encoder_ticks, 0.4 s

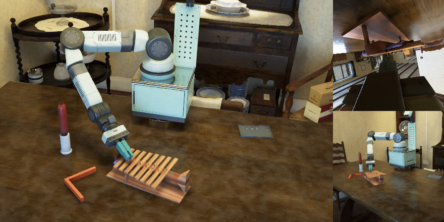R joints 72 83 47 121 72 14 1, 431 -42 84, 54 71 -44, -79 61 2, 6. Camera 1684 339 1072, -84 -16 -51, -21 98 4
2870,2989,2580,3426,2864,2211,2060,6

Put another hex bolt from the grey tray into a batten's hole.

2821,2961,2513,3385,2783,2341,2137,0
